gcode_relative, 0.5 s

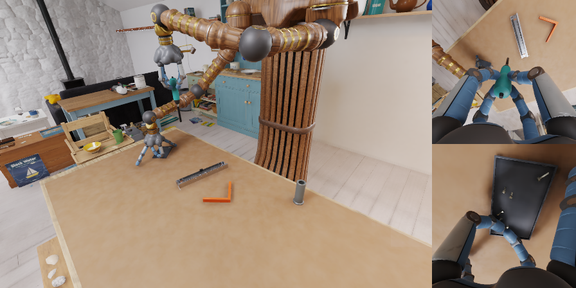R 638 -503 3, 0 -5 -100, -2 100 -5, 4, tips 0 -12 163, 146 0 157, 0 11 162, -146 0 158. L 605 -214 506, -7 -9 -99, -19 98 -7, 29, tips 0 24 177, 25 0 179, 1 -25 179, -24 -1 175. Base. Camera 1161 658 737, -59 -65 -49, -71 70 -7

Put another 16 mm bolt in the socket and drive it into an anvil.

T1 G91 G1 X0.2 Y0.0 Z-0.4 A0.0 B0.0 C0.0 S0.0
T1 M100 (thumb) 0.0 5.4 -1.2
T1 M100 (index) -2.7 0.0 1.6
T1 M100 (middle) 0.4 -5.0 -2.0
T1 M100 (ring) 2.6 0.0 2.6
T2 G91 G1 X0.0 Y0.0 Z0.0 A0.0 B0.0 C0.0 S13.9
T2 M100 (ring) -1.0 -1.1 0.0
